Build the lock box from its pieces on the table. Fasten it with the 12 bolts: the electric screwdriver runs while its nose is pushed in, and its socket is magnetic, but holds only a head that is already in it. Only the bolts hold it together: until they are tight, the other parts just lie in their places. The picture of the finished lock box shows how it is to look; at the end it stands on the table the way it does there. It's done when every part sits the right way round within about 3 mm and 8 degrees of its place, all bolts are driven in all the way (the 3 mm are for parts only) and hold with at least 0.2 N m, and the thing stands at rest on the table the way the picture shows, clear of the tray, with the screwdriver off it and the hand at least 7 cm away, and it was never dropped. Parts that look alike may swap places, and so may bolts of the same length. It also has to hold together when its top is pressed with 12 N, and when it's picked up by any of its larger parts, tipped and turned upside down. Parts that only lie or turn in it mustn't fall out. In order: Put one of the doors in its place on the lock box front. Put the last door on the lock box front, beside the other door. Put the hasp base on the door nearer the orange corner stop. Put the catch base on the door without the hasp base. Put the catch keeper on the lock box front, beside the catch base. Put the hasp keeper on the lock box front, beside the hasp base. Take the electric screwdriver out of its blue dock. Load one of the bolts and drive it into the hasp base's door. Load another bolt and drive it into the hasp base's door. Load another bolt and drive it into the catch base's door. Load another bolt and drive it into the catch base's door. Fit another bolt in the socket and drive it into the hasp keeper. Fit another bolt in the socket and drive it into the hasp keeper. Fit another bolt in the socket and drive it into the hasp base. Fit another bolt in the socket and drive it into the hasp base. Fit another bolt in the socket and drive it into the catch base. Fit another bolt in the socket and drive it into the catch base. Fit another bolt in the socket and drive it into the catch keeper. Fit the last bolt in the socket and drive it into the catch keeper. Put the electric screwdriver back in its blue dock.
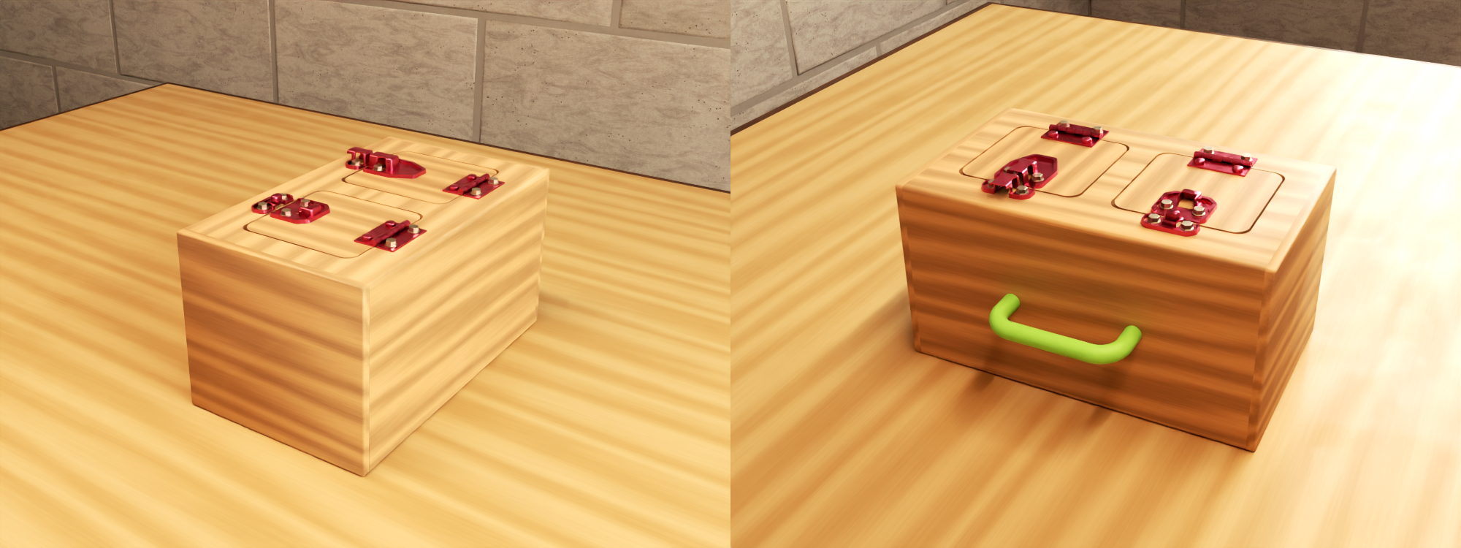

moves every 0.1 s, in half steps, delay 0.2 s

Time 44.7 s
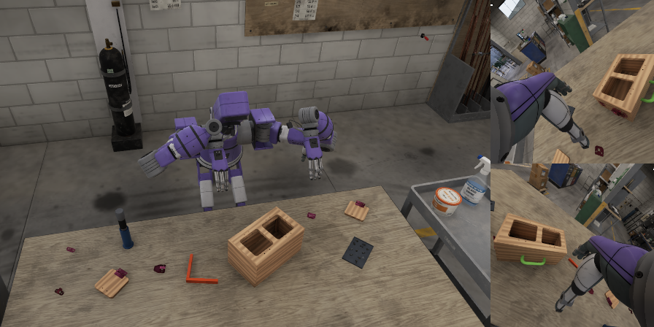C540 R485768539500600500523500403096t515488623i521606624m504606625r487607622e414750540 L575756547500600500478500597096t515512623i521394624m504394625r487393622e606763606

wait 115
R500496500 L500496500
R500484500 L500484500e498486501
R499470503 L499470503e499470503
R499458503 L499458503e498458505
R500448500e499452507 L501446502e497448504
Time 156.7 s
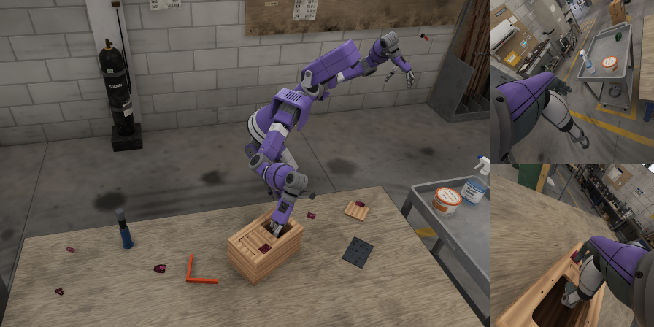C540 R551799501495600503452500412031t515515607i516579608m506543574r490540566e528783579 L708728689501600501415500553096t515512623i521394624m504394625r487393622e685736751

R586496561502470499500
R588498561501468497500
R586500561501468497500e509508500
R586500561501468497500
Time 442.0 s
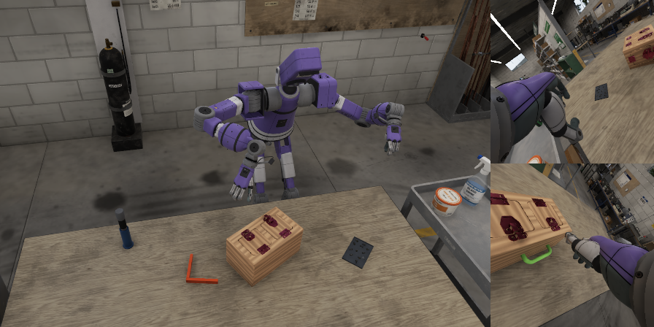C540 R506792549483598511462504408000t564596579i523581605m505584611r487578606e459736608 L679773595495594466517534592030t516484607i516422608m506456574r490460566e678783689

R460482547510476517500
R439488526511476519500
R425484504508476518500
R414488491507476519500
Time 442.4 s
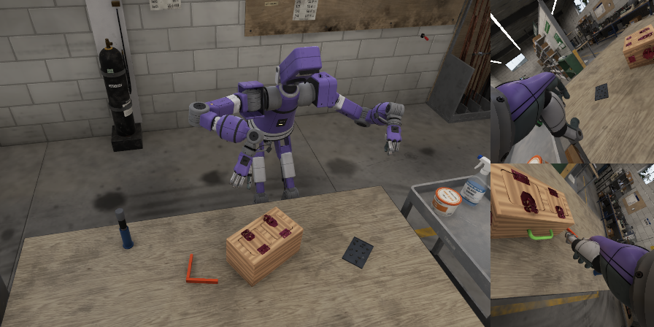C540 R499789562468594514478507403000t564596580i523581605m505584611r487578606e452737617 L679774595494594466517534592030t516484607i516422608m506456574r490460566e677783690

R409488485505476520500
R406488482505476520500
R406488482503476521500e474532554
R406488482503476521500
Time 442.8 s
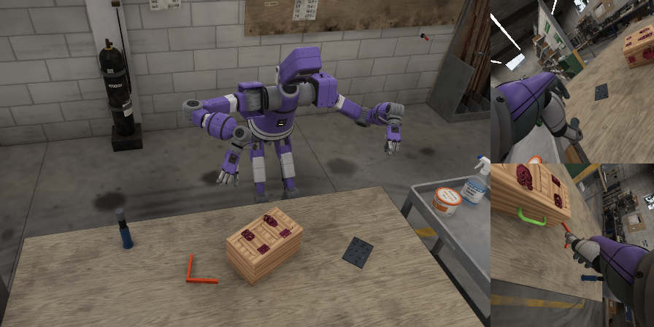C540 R480786560452587511495510401000t564596580i523581605m505584611r487578606e445741629 L679774595494594466517534592030t516484607i516422608m506456574r490460566e677783690

R403486486500476520500
R403486486500474520500e483528554
R405492485500474520500
R402490484499476521500e490528544
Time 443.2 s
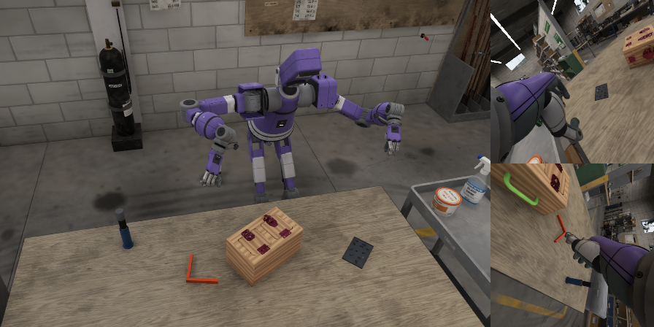C540 R459783556439579502511512401000t564596580i523581605m505584611r487578606e441748641 L679773595495594466517534592030t516484607i516422608m506456574r490460566e678784689

R404488483497476521500 Le496496502
R402490484497474521500e496522539
R405488485496474520500
R407492486495476518500
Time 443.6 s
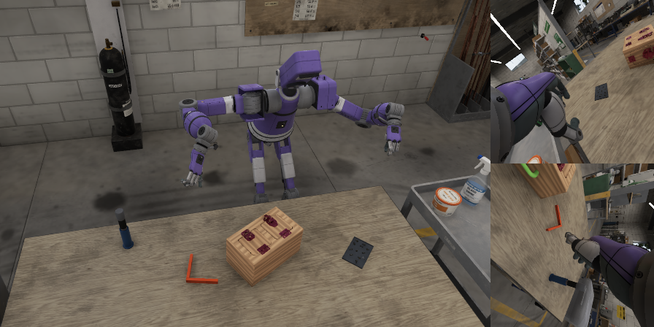C540 R437779552428569489527514405000t564596580i523581605m505584611r487578606e439752650 L679773595495594466517534592030t516484607i516422608m506456574r490460566e678783689

R405486485493476519500
R404488483491476519500e500510515
R399490483491476519500
R406490482493474519500
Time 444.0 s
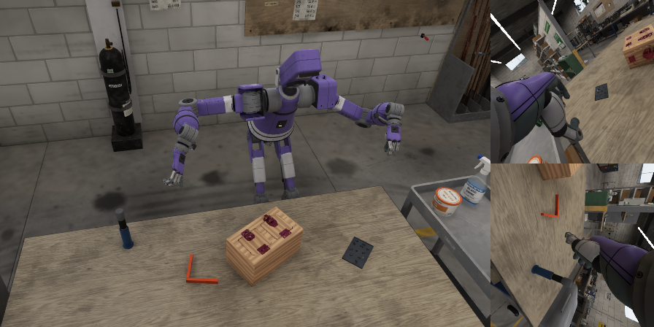C540 R416777548423558473542515411000t564596580i523581605m505584611r487578606e439755654 L679774595494594466517534592030t516484607i516422608m506456574r490460566e678784689

R407492486493474519500
R419488487490478516500e502500486
R431492490491484513500
R450494492493488510500
